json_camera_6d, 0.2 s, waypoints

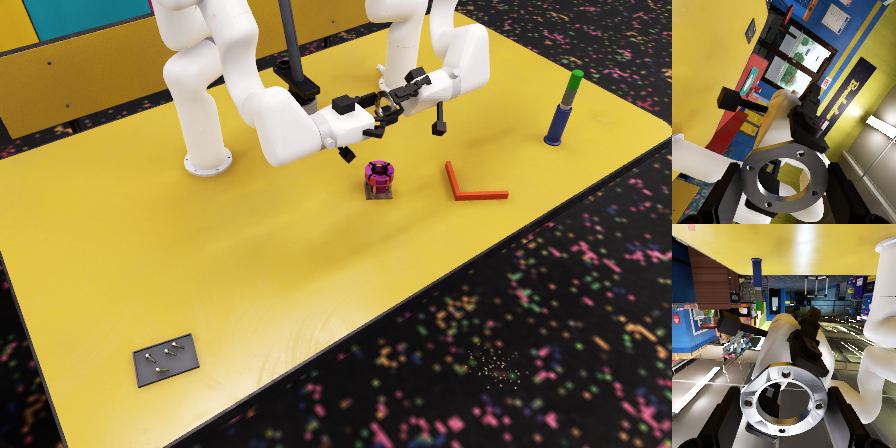R 96 -252 1152, 82 -39 42, -57 -60 56, 71. L 122 -264 1166, -82 39 -42, 32 -31 -90, 71. Camera 1674, 1 -69 -73
{"right": {"position": [0.096, -0.252, 1.152], "rotation": [-0.035, 0.702, 0.711, -0.572, -0.597, 0.562], "gripper": 0.071}, "left": {"position": [0.122, -0.264, 1.166], "rotation": [0.475, 0.870, -0.130, 0.317, -0.307, -0.898], "gripper": 0.071}}

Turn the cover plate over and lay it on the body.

{"right": {"position": [0.095, -0.252, 1.152], "rotation": [-0.035, 0.702, 0.711, -0.573, -0.597, 0.561], "gripper": 0.085}, "left": {"position": [0.121, -0.264, 1.166], "rotation": [0.477, 0.870, -0.129, 0.318, -0.307, -0.897], "gripper": 0.062}}
